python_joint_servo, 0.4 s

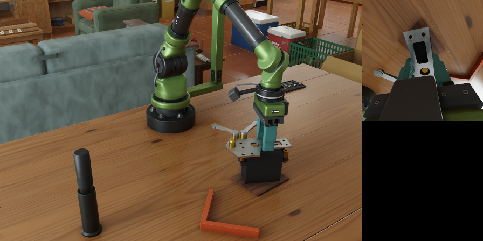R joints 1 24 6 100 -20 65 -76, 424 24 120, 1 0 -100, 90 -44 1, 42. Camera 1062 -653 647, -74 49 -46, 55 84 0
arm.servo_j([0.023, 0.417, 0.099, 1.747, -0.357, 1.142, -1.334])
arm.gripper.move(0.042)

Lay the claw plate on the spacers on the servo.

arm.servo_j([0.018, 0.434, 0.097, 1.756, -0.359, 1.117, -1.318])
arm.gripper.move(0.032)
